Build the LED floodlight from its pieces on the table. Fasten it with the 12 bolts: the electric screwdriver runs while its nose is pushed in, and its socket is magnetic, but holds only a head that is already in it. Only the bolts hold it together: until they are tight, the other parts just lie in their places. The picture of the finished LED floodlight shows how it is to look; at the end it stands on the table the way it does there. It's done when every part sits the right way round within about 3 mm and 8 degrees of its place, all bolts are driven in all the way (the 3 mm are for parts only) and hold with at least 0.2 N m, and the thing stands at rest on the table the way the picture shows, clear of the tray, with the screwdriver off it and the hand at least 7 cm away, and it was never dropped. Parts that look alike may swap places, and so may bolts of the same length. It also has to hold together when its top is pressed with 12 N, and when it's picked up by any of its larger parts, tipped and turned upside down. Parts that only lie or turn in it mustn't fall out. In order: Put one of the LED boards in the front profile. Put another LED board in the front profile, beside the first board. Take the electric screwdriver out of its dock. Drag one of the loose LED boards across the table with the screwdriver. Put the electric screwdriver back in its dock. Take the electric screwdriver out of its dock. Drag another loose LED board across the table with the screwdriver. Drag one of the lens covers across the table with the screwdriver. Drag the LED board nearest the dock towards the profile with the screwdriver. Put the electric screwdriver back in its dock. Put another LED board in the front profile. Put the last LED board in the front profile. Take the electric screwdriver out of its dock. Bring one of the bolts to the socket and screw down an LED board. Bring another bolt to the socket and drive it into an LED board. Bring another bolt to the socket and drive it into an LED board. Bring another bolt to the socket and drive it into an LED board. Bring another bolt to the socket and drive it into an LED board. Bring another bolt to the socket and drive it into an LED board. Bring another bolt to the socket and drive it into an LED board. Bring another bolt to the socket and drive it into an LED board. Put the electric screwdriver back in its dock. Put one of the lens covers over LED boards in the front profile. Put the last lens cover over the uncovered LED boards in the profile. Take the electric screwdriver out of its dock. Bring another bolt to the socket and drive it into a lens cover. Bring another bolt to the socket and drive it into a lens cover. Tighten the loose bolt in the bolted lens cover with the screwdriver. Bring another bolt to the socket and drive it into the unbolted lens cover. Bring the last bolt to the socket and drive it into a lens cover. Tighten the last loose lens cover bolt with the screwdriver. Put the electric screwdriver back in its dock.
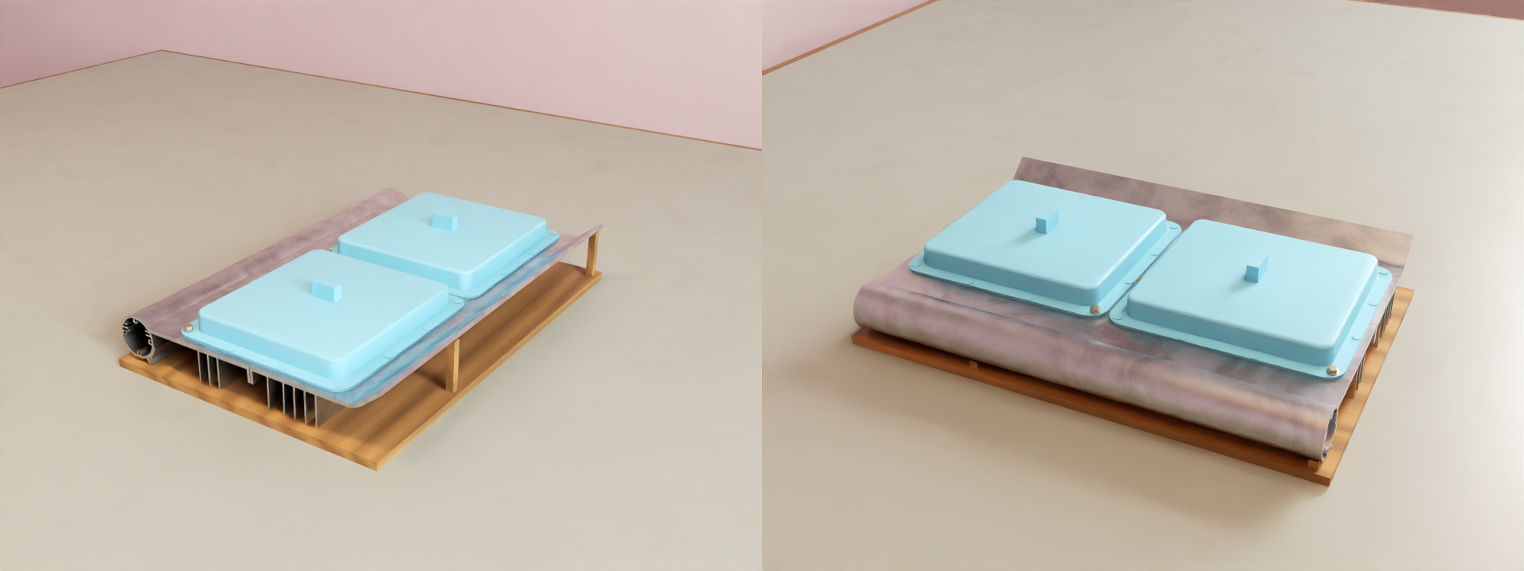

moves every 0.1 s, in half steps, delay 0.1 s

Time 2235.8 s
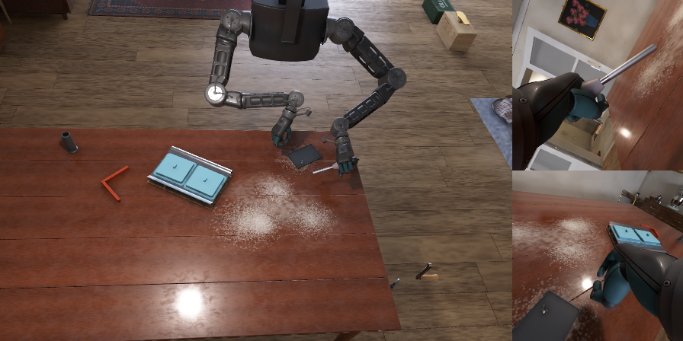C553 R564831531518596479425500434003t517534606i518560608m506543574r490540566e484793565 L632825488539573444525550583000t536439604i519466573m505467572r491470566e684777596

B500500566
B500500560
Lm500490485 B500500553
B500500546
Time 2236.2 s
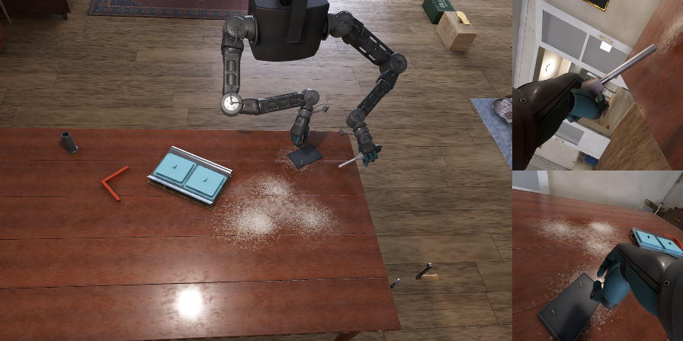C553 R588831535522596484441500419003t517534606i518560608m506543574r490540566e504793549 L663825508551573454506551586000t536439604i519466573m505467572r491470566e691777627

B500500538
B500500529
B500500520
B500500511
